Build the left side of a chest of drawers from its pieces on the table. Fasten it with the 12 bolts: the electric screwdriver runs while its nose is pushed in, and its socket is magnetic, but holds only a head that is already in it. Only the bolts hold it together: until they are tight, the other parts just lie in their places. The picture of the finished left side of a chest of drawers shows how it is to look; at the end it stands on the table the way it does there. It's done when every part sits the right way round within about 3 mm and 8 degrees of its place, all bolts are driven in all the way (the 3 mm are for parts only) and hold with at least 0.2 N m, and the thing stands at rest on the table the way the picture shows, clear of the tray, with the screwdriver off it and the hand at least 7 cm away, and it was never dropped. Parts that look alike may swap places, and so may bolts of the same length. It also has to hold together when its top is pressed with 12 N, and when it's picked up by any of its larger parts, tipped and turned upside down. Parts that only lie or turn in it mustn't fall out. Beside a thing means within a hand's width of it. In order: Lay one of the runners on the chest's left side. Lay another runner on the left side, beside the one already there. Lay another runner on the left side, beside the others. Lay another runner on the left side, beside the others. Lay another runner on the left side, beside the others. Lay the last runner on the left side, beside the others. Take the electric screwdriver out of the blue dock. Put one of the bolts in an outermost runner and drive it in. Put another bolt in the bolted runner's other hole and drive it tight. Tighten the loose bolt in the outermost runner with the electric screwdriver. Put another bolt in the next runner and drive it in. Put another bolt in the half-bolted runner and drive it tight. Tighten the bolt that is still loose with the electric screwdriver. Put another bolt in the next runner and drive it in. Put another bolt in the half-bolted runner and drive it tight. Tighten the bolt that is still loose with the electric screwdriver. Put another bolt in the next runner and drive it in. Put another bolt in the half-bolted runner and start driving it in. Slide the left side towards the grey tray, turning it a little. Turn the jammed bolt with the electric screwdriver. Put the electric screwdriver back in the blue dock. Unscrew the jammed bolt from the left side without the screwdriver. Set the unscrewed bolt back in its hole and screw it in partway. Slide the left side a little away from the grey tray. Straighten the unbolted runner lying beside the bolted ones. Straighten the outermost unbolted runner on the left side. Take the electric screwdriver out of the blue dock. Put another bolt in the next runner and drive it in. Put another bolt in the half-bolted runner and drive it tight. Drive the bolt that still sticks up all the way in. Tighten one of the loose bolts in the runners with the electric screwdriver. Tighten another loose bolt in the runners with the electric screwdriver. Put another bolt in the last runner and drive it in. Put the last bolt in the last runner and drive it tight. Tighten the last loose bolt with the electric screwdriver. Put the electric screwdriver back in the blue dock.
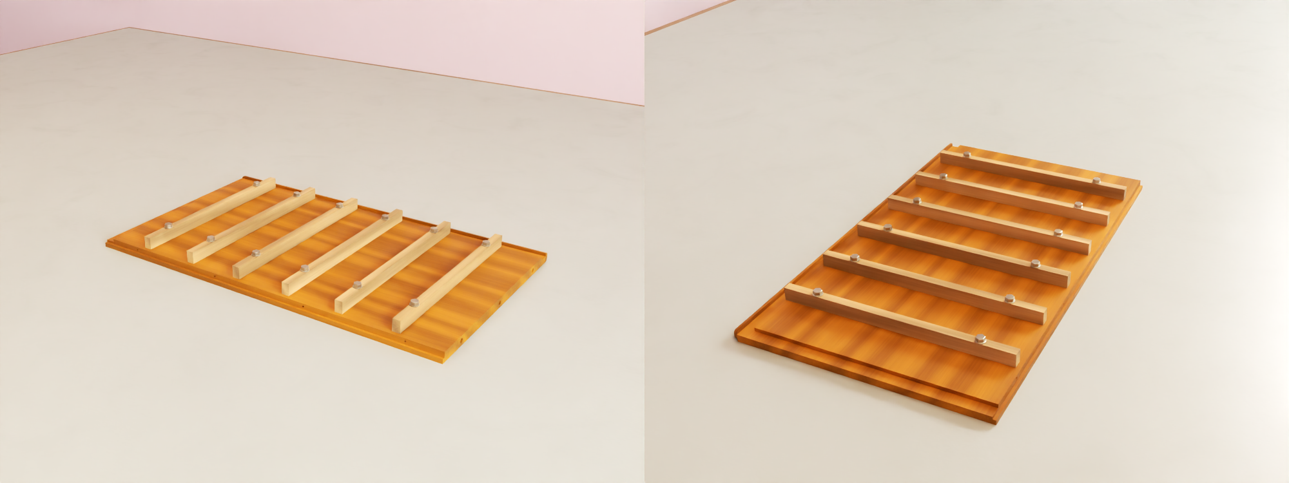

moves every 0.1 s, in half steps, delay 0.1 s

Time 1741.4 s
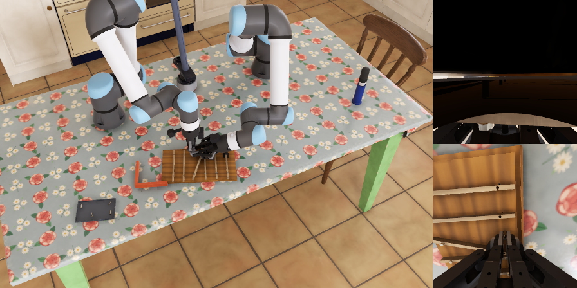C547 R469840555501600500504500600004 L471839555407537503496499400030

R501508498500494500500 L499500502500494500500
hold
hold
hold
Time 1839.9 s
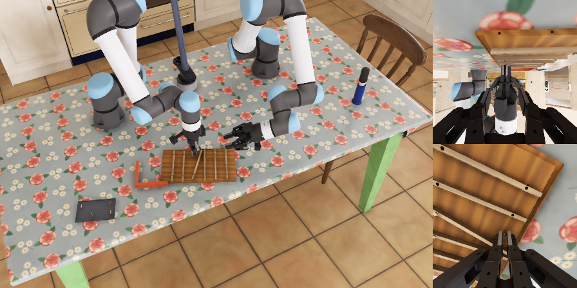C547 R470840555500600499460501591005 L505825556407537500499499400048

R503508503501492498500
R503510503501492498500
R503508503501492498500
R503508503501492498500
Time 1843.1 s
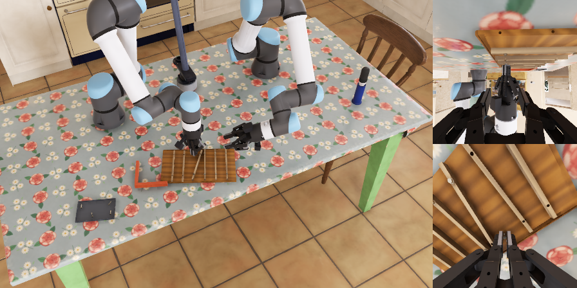C547 R470840555500600499421501561005 L505825556407537500499499400048

R502508505503490499500
R502508505503490499500
R502510505502492501500
R502510505502492501500
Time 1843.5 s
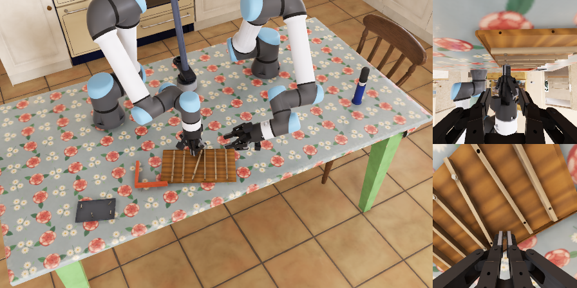C547 R470840555500600499417501556005 L505825556407537500499499400048

R502510505503492499500
R502508505501492498500
R502508505501492498500
R502510505503492499500
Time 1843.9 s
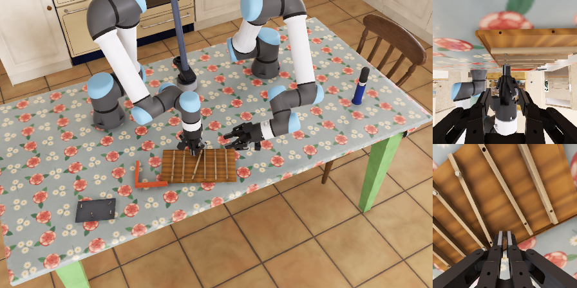C547 R470840555500600499414501551005 L505825556407537500499499400048

R502510505502494501500
hold
hold
hold
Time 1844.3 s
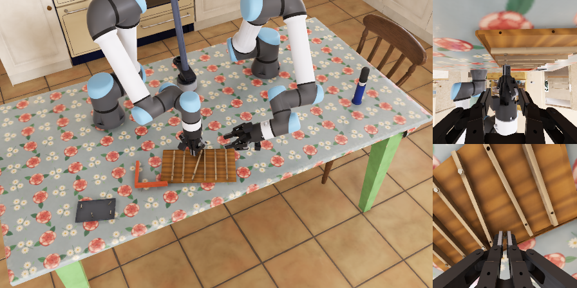C547 R470840555500600499412501548005 L505825556407537500499499400048

hold
hold
hold
hold
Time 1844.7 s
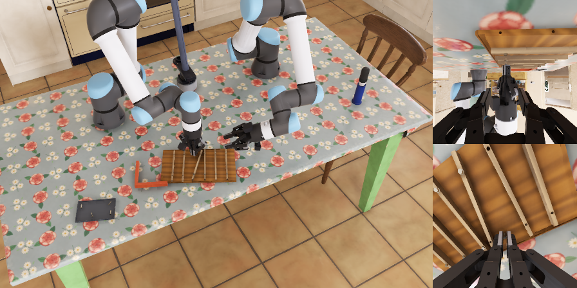C547 R470840555500600499412501548005 L505825556407537500499499400048

hold
hold
hold
hold
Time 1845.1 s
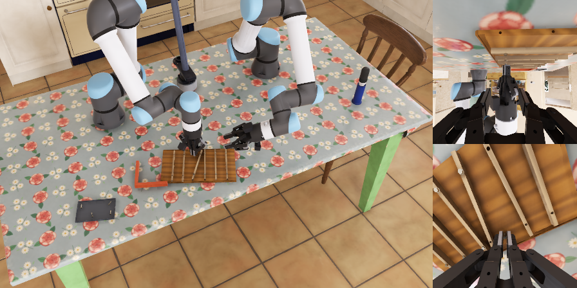C547 R470840555500600499412501548005 L505825556407537500499499400048

hold
hold
hold
hold
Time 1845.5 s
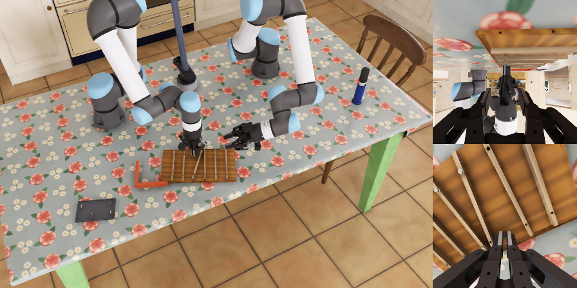C547 R470840555500600499412501548005 L505825556407537500499499400048

R502508505
hold
R502510505503498499500
R502510505503496499500
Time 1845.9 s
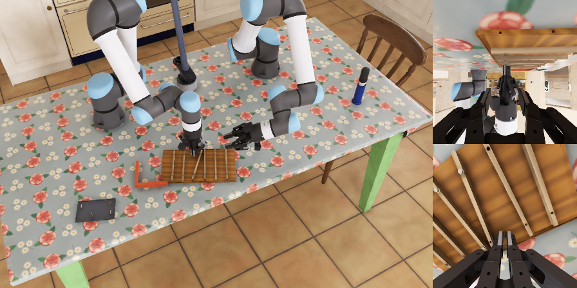C547 R470840555500600499412501548005 L505825556407537500499499400048

R502508505501494498500
R502508505501492498500
R502510505502490501500
R502510505502490501500
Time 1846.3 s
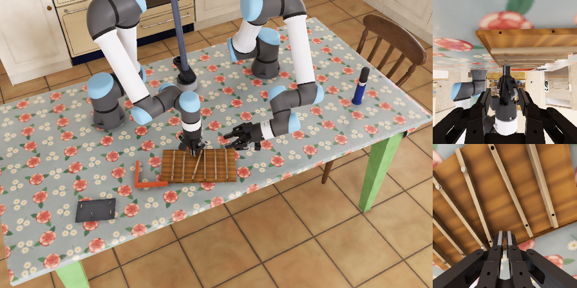C547 R470840554500600499410501543005 L505825556407537500499499400048

R502510505503492499500
R499508506503492499500
R501508507500492500500
R501510507502492501500
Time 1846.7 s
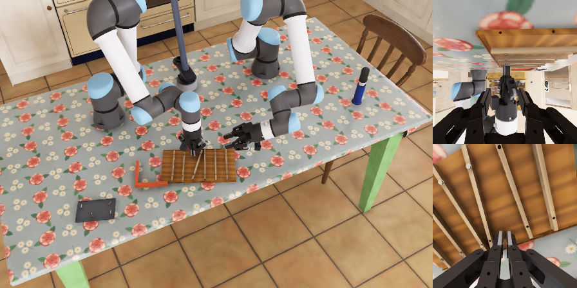C547 R470840554501600499407501538005 L505825556407537500499499400048

R502510505503492499500
R500510504503492499500
R499510506502492501500
R501510507502492501500
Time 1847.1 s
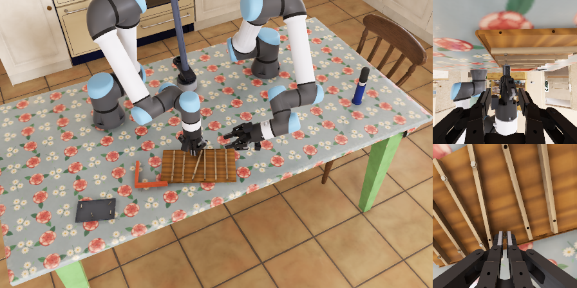C547 R470840554501600499405501532005 L505825556407537500499499400048

R499510506502490501500
R499510506502490501500
R499510506502492501500
R499510506502492501500
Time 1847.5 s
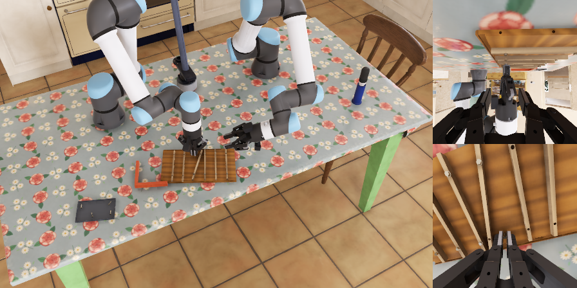C547 R470840554500600499403501526005 L505825556407537500499499400048

R499510506502492501500
R499510506502492501500
R499510506502492501500
R499510506502492501500
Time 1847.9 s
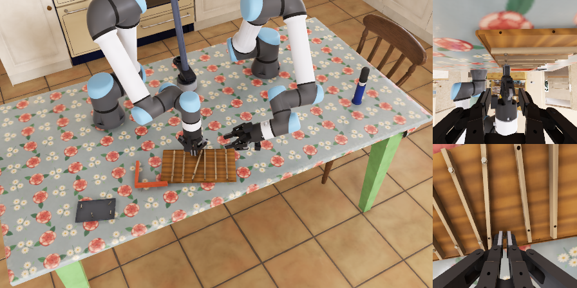C547 R470840554500600499402501520005 L505825556407537500499499400048

R499510506502492501500
R499510506502490501500
R499510506502490501500
R499510506502492501500
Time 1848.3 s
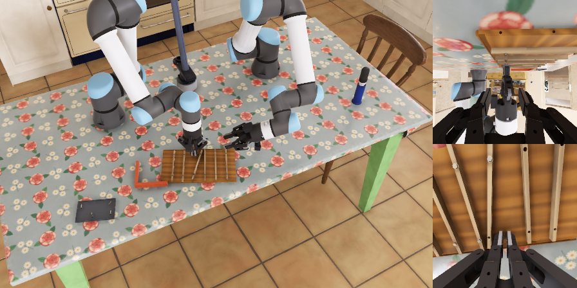C547 R470840554500600499401500514005 L505825556407537500499499400048

R499510506502492501500
R499510506502492501500
R499510506502492501500
R499510506502492501500
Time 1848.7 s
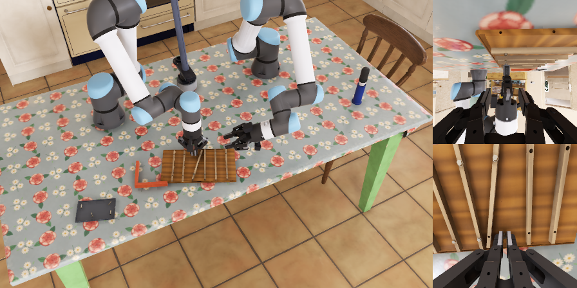C547 R470840554500600499400500508005 L505825556407537500499499400048

R499510506502490501500
R499510506502490501500
R499510506502492501500
R499510506502492501500
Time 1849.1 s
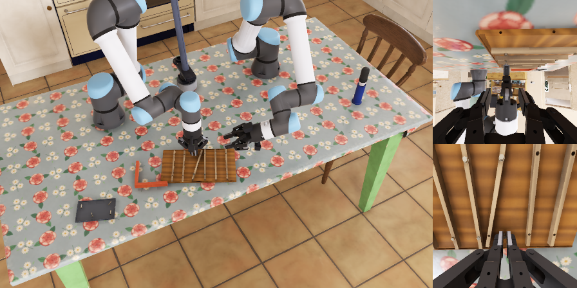C547 R470840554500600499400500501005 L505825556407537500499499400048

R499510506502492501500
R499510506502492501500
R499510506502492501500
R499510506502492501500
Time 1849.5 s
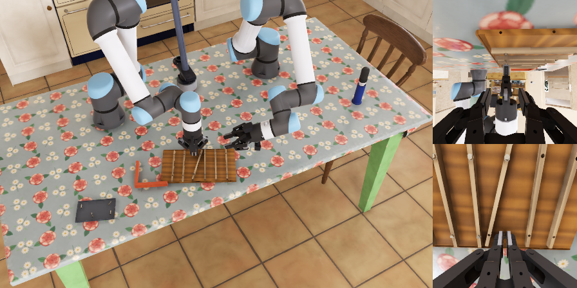C547 R470840554500600499400500495005 L505825556407537500499499400048

R499510506503490499500
R499510506503492499500
R499510506502492501500
R499510506500492500500
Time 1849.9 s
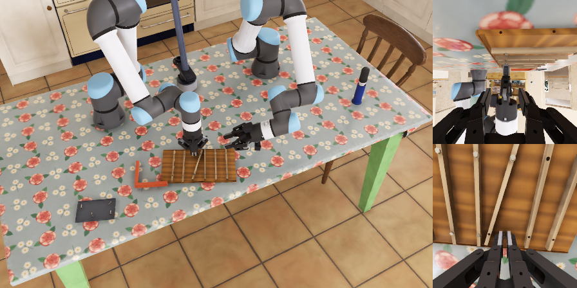C547 R470840554500600499401500489005 L505825556407537500499499400048

R499510506500492500500
R499510506502492501500
R499510506502490501500
R499510506503490499500
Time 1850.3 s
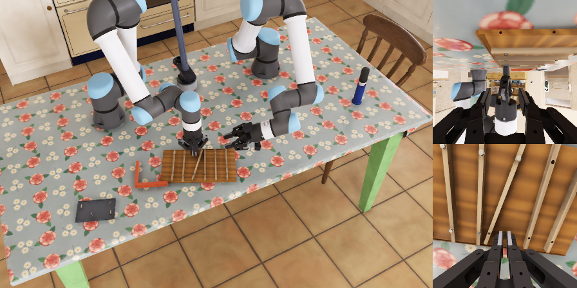C547 R471840554500600499401500483005 L505825556407537500499499400048

R499510506502492501500
R499510506502492501500
R499510506502492501500
R499510506503492499500
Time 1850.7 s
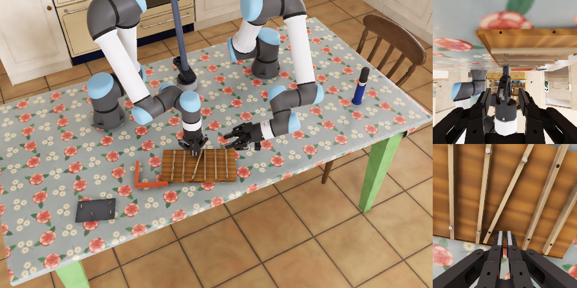C547 R471840554500600499403500477005 L505825556407537500499499400048

R499510506503492499500
R499510506502492501500
R499510506502492501500
hold
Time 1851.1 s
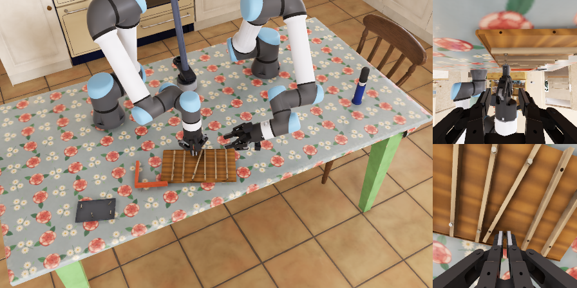C547 R471840554500600499404500471005 L505825556407537500499499400048

hold
hold
hold
hold
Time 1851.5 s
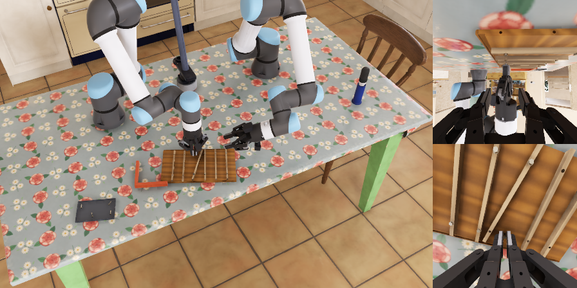C547 R471840554500600499405500470005 L505825556407537500499499400048

hold
hold
hold
hold
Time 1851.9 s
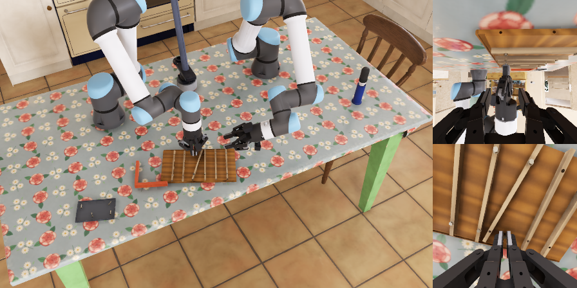C547 R471840554500600499405500470005 L505825556407537500499499400048

hold
hold
hold
hold
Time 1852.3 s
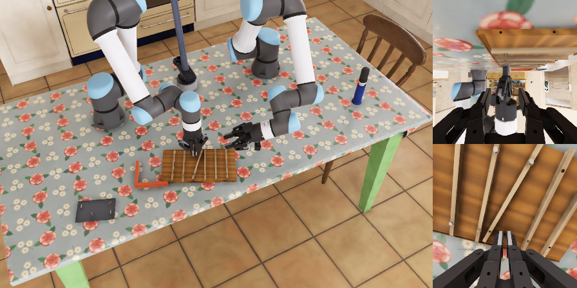C547 R471840554500600499405500470005 L505825556407537500499499400048

hold
hold
hold
hold
